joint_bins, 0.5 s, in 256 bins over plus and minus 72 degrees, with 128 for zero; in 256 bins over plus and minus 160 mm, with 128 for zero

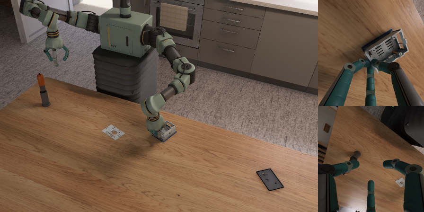R joints 121 49 -100 118 -103 113 121, 404 -226 257, 1 0 -100, -1 100 0, 62, tips 0 -39 141, 33 20 140, -34 19 141. L joints 84 50 -93 72 -130 124 142, 492 414 46, -32 6 -95, -90 29 32, 0, tips 0 9 146, 6 -5 145, -5 -5 146. Torso joints 277. Base. Camera 1622 832 1158, -74 -27 -61, -38 92 4

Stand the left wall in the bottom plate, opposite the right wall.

128 128 128 128 128 128 128 110 128 128 128 128 128 128 128 128 128 128 129 127 138 121 126 137 9 128 128 128 128 128 128 128 128 128 128 128 128 128
